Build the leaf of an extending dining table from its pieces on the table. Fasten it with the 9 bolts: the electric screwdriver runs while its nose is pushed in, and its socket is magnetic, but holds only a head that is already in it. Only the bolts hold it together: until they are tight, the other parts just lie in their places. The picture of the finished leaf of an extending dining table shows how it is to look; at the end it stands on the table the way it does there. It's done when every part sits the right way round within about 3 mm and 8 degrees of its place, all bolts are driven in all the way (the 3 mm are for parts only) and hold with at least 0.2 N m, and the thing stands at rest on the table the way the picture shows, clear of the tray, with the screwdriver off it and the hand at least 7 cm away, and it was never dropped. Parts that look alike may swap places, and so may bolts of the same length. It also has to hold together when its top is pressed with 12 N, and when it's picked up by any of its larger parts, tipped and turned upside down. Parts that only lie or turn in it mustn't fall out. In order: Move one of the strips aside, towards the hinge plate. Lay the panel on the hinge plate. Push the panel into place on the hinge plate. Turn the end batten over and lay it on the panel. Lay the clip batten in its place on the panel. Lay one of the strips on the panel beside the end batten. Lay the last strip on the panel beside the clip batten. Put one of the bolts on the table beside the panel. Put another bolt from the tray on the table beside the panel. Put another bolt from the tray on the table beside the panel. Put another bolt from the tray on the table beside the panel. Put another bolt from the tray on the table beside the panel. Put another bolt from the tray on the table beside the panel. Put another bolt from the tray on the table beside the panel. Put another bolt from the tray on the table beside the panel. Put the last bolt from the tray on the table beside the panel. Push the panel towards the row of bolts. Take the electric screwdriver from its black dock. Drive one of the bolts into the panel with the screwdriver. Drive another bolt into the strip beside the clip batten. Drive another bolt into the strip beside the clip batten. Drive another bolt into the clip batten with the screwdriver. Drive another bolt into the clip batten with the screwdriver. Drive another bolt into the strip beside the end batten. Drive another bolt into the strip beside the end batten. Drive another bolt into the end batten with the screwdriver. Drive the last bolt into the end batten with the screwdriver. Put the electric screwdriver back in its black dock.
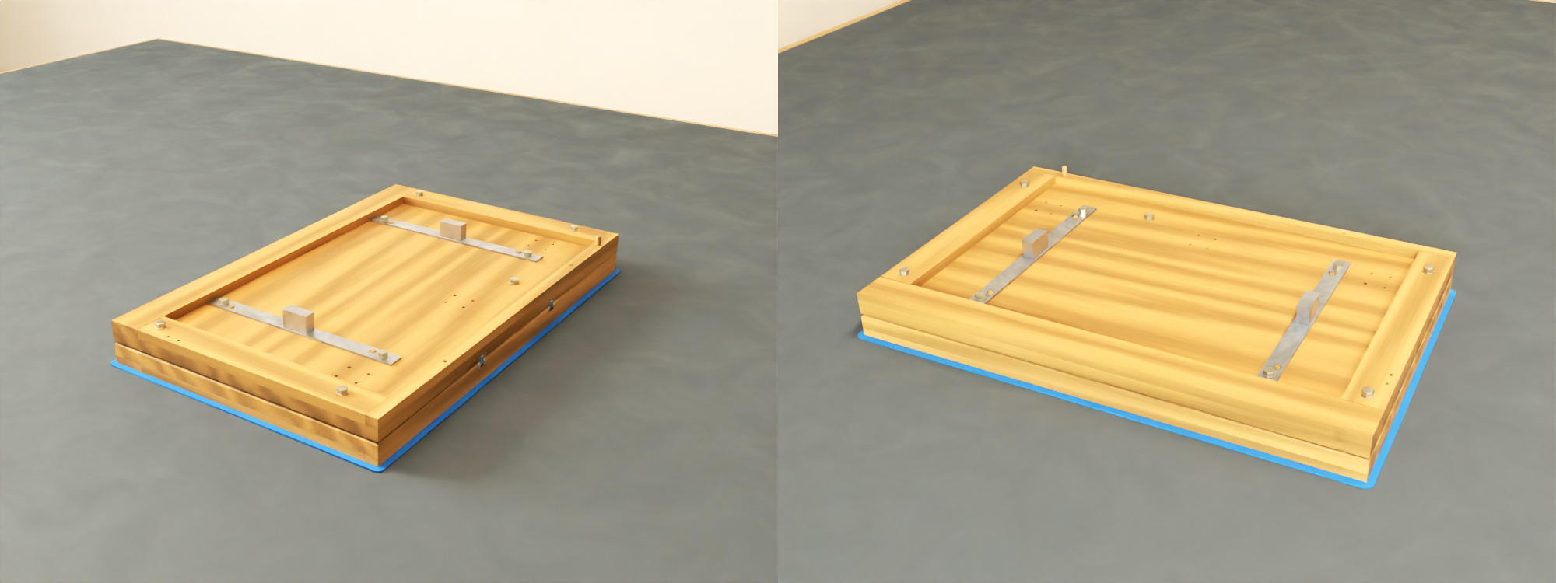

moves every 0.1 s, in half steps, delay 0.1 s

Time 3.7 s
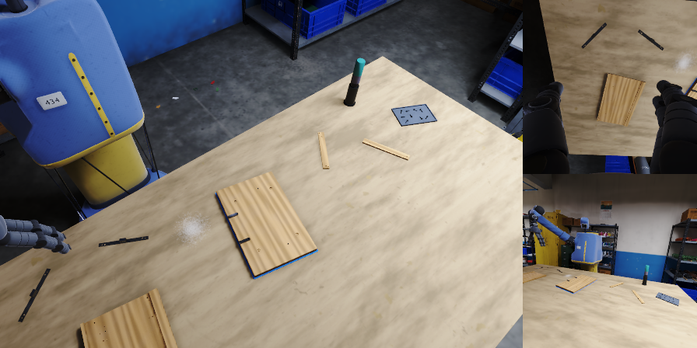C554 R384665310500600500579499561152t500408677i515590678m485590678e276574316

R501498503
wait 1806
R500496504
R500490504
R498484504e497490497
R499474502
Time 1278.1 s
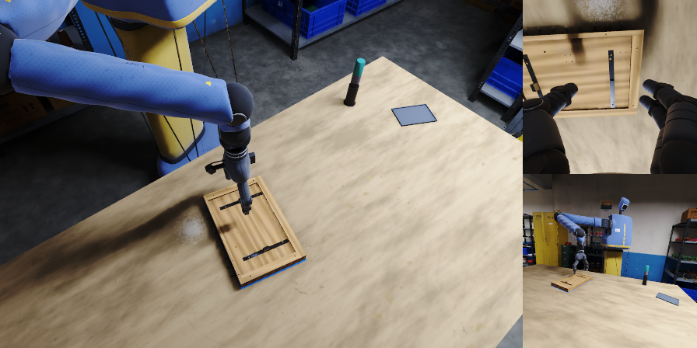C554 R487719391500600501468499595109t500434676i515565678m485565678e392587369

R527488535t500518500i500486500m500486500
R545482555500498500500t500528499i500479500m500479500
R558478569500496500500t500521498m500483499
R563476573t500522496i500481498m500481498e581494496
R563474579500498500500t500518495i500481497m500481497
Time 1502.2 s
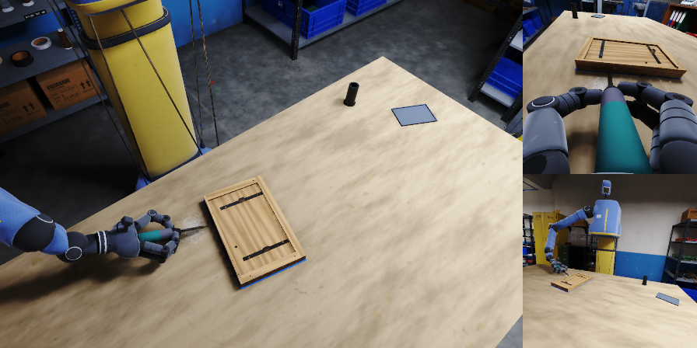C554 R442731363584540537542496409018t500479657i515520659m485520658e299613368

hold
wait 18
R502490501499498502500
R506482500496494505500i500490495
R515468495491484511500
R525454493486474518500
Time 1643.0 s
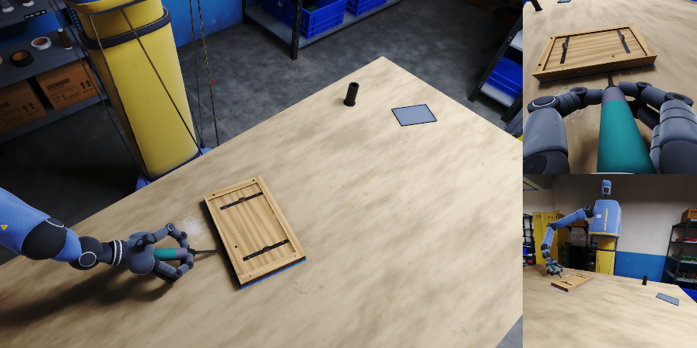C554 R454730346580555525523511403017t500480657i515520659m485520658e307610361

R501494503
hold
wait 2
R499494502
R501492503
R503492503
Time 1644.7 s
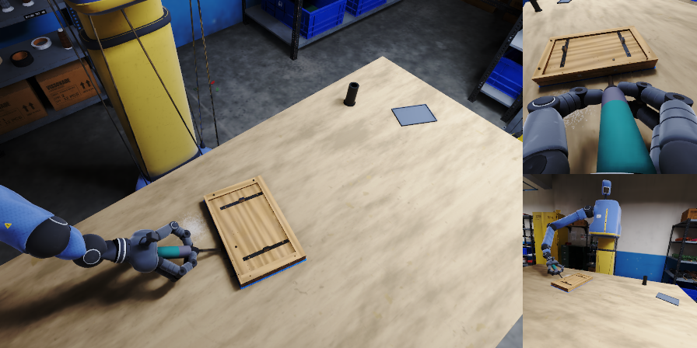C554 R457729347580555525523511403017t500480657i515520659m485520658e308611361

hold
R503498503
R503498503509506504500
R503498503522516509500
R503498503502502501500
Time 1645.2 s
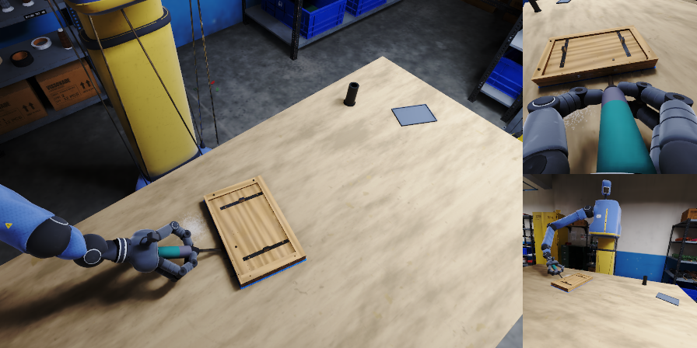C554 R457729347579555525522513403017t500480657i515520659m485520658e308611361

R502498505466476488500
hold
R503496503500500500500
R503498503516510502500
R499500502513506495500
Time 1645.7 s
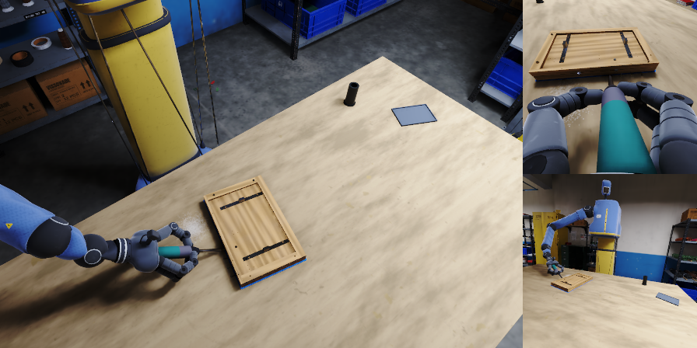C554 R457729347579555525526506404017t500480657i515520659m485520658e308611361

R499504502506502490500
R499506502505502487500e506518507
R499504502505500487500
R499504502505500487500
R501502503503500488500
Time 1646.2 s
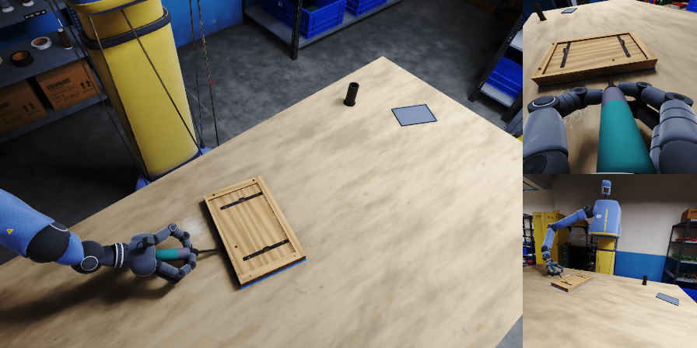C554 R456731347584547527524512404017t500480657i515520659m485520658e308614363

R502502505503500488500
R502500505t500512493
R502498505502500496500
hold
R498498504
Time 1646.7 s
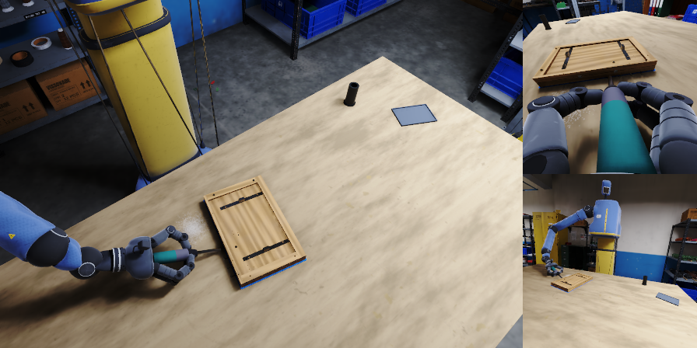C554 R455732347587540528525513404017t500480657i515520659m485520658e309617365

R493496501
R484494498
R479492494
R479492494
R485494494
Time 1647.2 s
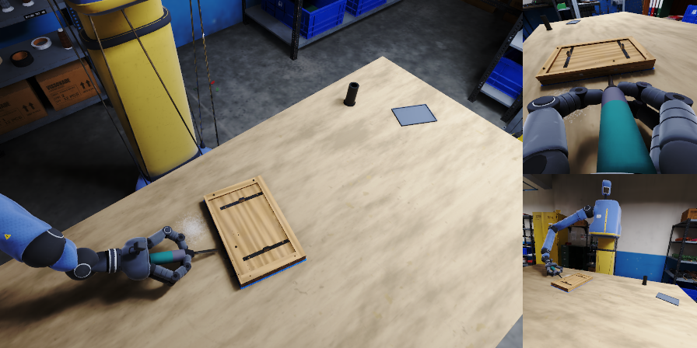C554 R452731346587540528525513404017t500480657i515520659m485519658e306616365

R489496495
R494496500
hold
hold
hold
hold
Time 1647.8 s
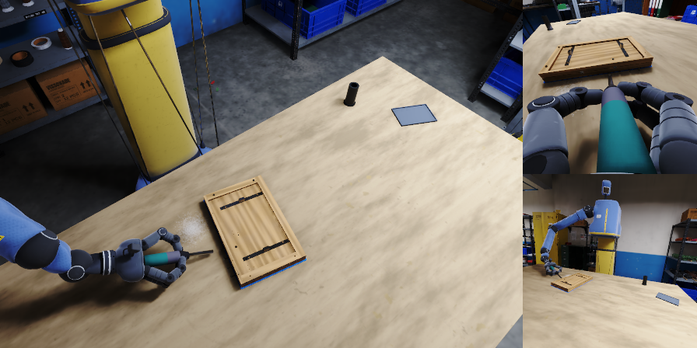C554 R450731345587540528525513404017t500480657i515520659m485519658e305616366

hold
hold
R499496502
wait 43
R499494502
R499492502498502504500
R500490504497502507500
R503488508493504512500
R508486512491504516500
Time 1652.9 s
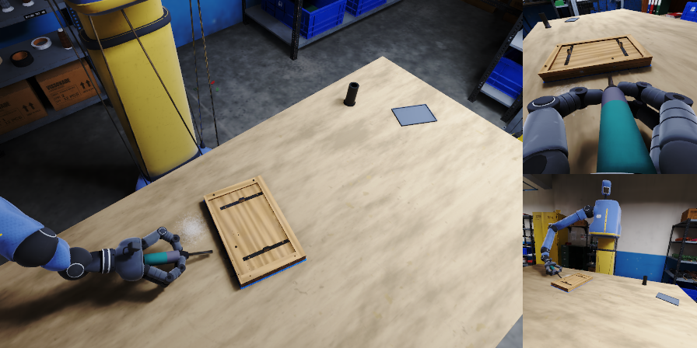C554 R450730345586544526523512403017t500480657i515520659m485519658e304614365

R510486513490504520500
R509488510493504517500
R504490506495502511500
hold
R501494503
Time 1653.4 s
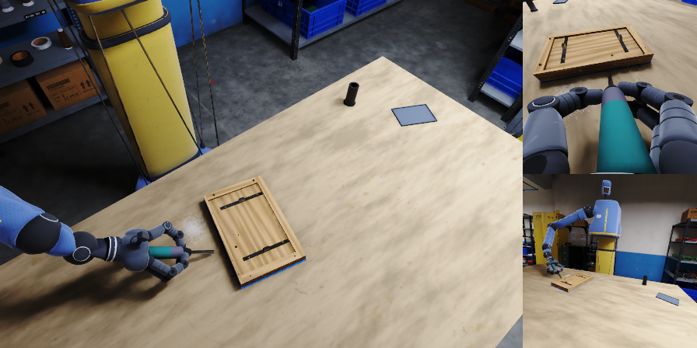C554 R451729347581555521519509402017t500480657i515520659m485519658e303610364

R500496504499500502500
hold
hold
hold
hold
hold
hold
hold
hold
hold
hold
hold
hold
hold
hold
hold
hold
hold
hold
hold
hold
hold
hold
hold
hold
hold
hold
hold
hold
hold
Rm500488493
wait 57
Rt500512494
hold
R503498503
R507498503502502501500
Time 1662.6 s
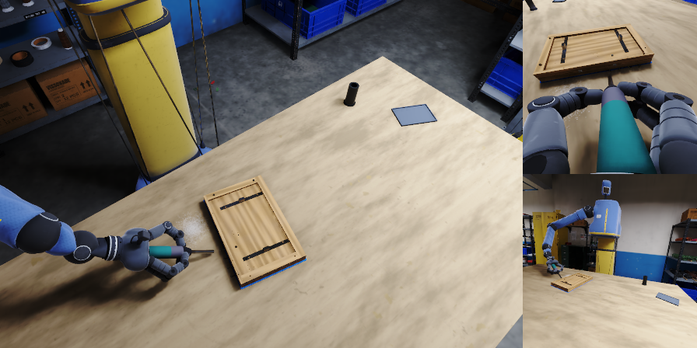C554 R451729347581555521519509402017t500480657i515520659m485519658e303610363

R509498506
R509496506502502501500
R507498505502502501500e508500497
R505498504
R503498503
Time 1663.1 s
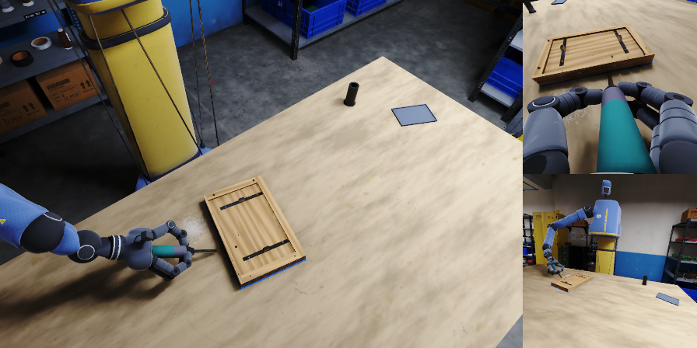C554 R453729347581555521518511402017t500480657i515520659m485519658e304611363

R502500505
R501500503
R501502503
R499494502
hold
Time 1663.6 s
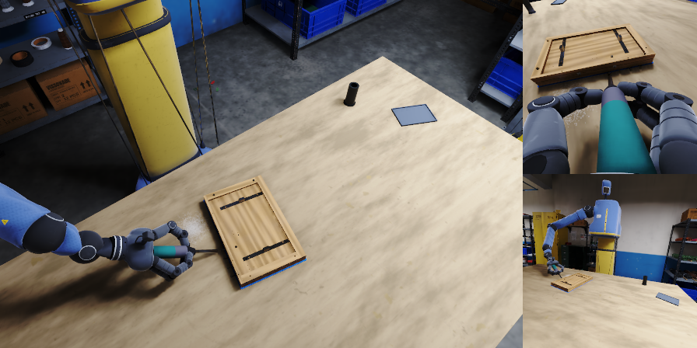C554 R454730347581555521518512402017t500480657i515520659m485519658e305611363

R501494503
hold
hold
hold
R499494502
R501492503
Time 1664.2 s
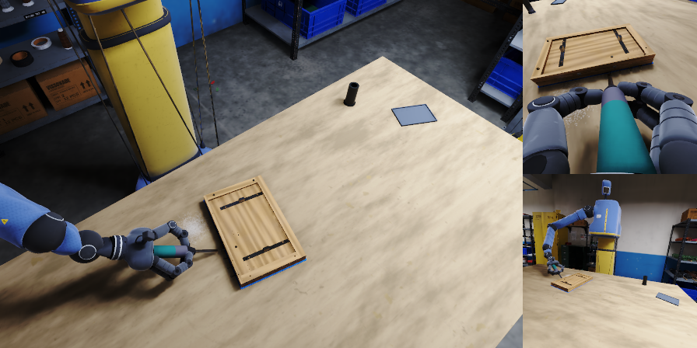C554 R454730348581555521518511402017t500480657i515520659m485519658e305611363

R505492504
R507494505
R507496503
R507496503
R505494504
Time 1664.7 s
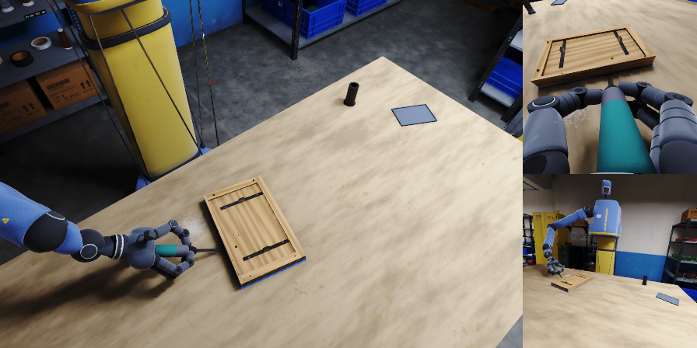C554 R455729348581555521518511402017t500480657i515520659m485519658e305611363

R505494504
hold
R503498503
hold
R500498504
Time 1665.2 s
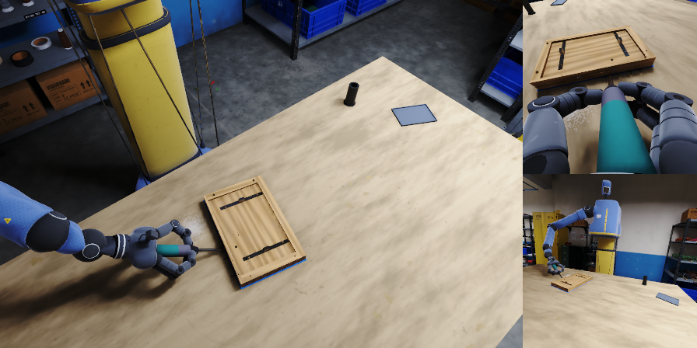C554 R456729348581555521518511402017t500480657i515520659m485519658e306612363

R500498504501502503500
R503496503511508505500
R503496503520516508500
R503496503498500499500
R504496502463474489500
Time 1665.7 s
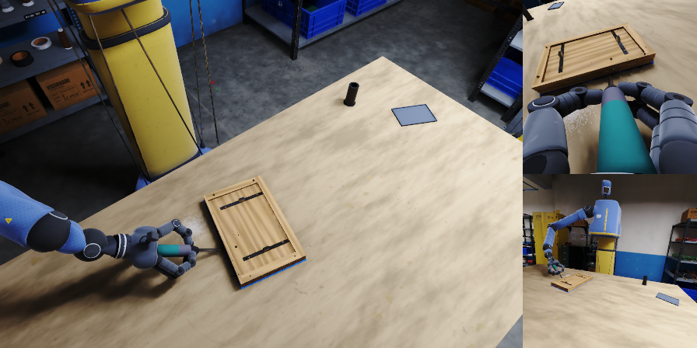C554 R456729348580556521511520403017t500480657i515520659m485519658e305612364

R502496501471478491500
R501496503502502501500
R500500504517512500500
R498500504510506496500
R497504503506500490500e504512506
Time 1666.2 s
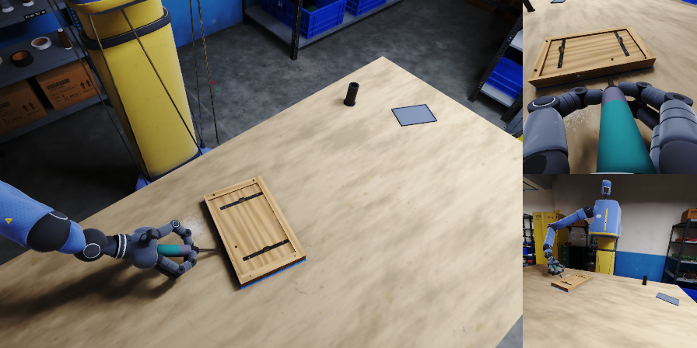C554 R456729348581554521518511402017t500480657i515520659m485519658e305613364

R498506504505500487500
R498506504503500486500
R498504504503500488500
R499504502503500488500
R499502502502500490500
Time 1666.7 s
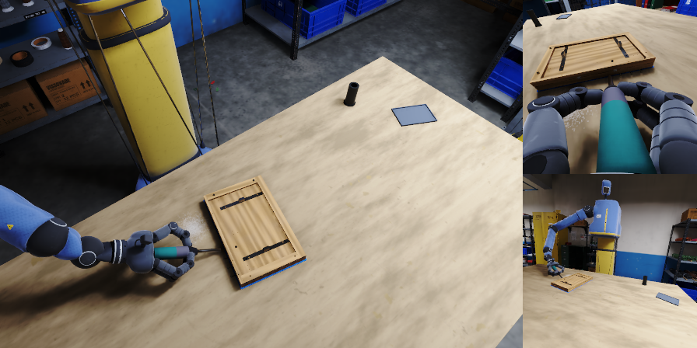C554 R455731348587544523518514403017t500480657i515520659m485519658e305617367

R501500503500498494500
hold
R501496503501500498500
R497494501
R492494499t500512493
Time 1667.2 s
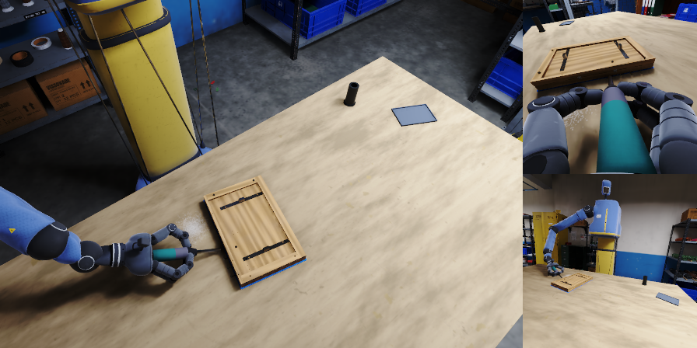C554 R455732348588540523519514403017t500480657i515520659m485519658e306618368

R483492495
R477494493
R477492493
R482494497
R487494499
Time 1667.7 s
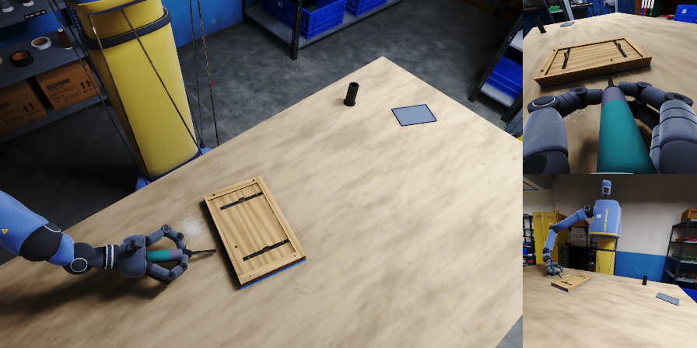C554 R450731346589540523519514403017t500480657i515520659m485519658e303617368

hold
hold
hold
R499496502
hold
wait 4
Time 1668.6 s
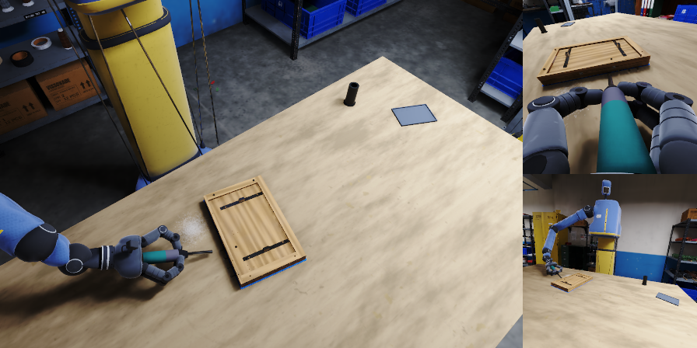C554 R449731346589540523519514403017t500480657i515520659m485519658e302616368

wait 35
Rm500488494
hold
hold
hold
hold
hold
hold
R500494500499498502500
R500494500497498503500
R503492497495494507500
R508488497493490512500
R514484493491486516500
R517486494489484517500e536468460
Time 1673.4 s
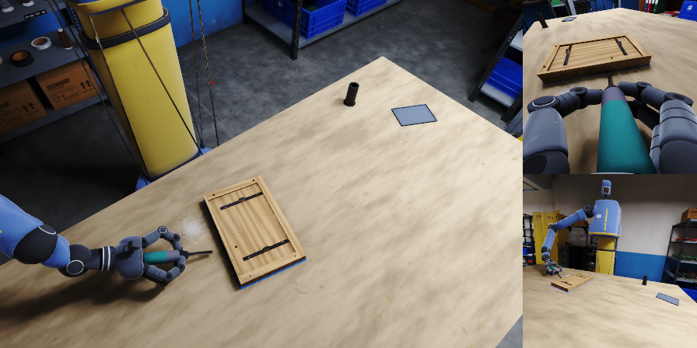C554 R450730345586544526523512403017t500480657i515520659m485519658e304614365

R517486496490486515500
R512488498493490512500
R504492502497494507500
hold
hold
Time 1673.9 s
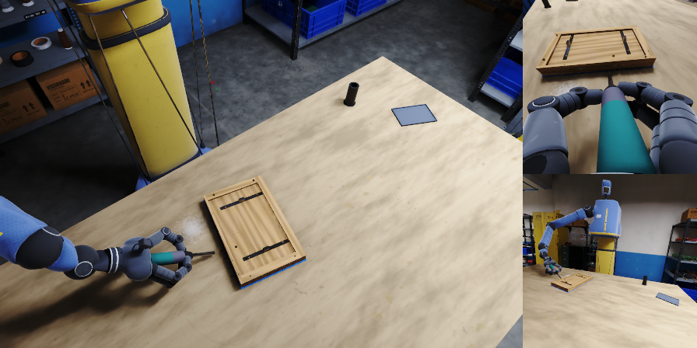C554 R453729344578555531531509405017t500480657i515520659m485519658e309608359

hold
hold
hold
hold
hold
hold
hold
hold
hold
hold
hold
hold
hold
hold
hold
hold
hold
hold
hold
hold
hold
hold
hold
hold
hold
hold
hold
Ri500490495
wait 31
Rm500488493
hold
hold
hold
hold
hold
hold
hold
hold
hold
hold
hold
hold
hold
hold
hold
hold
hold
hold
hold
hold
hold
hold
hold
hold
hold
hold
hold
hold
R501496503
R505496504
R507498505
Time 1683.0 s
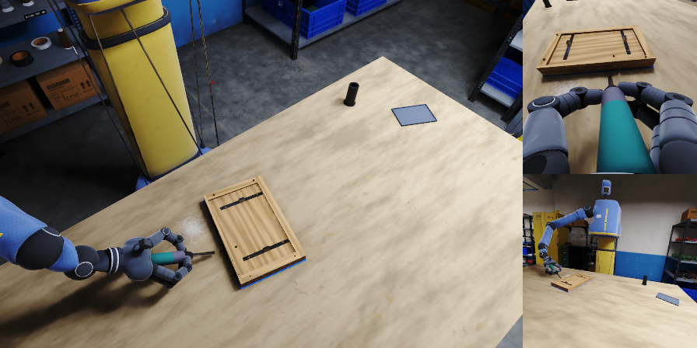C554 R453729344578555531531509405017t500480657i515520659m485519658e310608359

R509498506497498501500
R509498506
R507498505
R503500503
R501502503
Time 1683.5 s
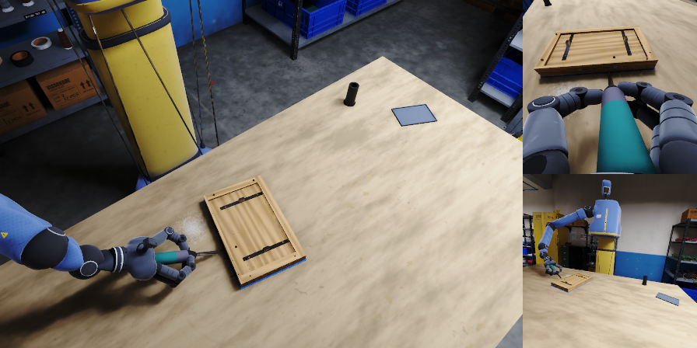C554 R455729344577555531532508406017t500480657i515520659m485519658e311609358

R501502503
R499496502
R499492502
hold
R501494503
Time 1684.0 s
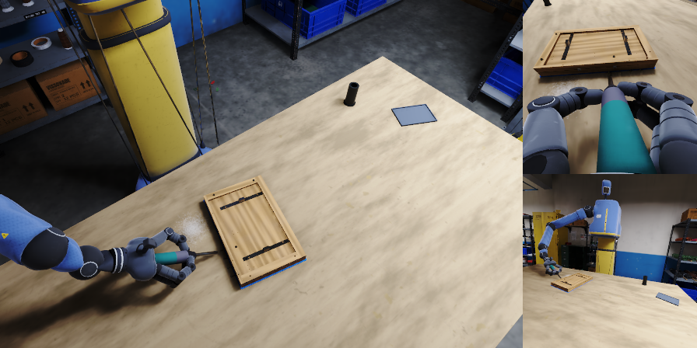C554 R455729344577555531532508406017t500480657i515520659m485519658e311609359

hold
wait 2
R501494503
R503492503
R504492506
R506494507
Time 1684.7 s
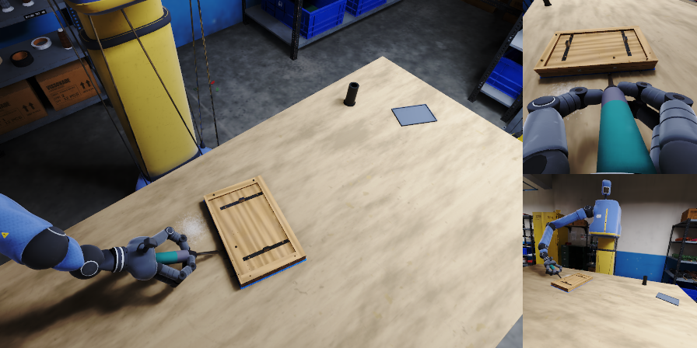C554 R455729344577555531532508406017t500480657i515520659m485519658e311609358

R507496505
R507496505
R505496504
R504496506
R505494504
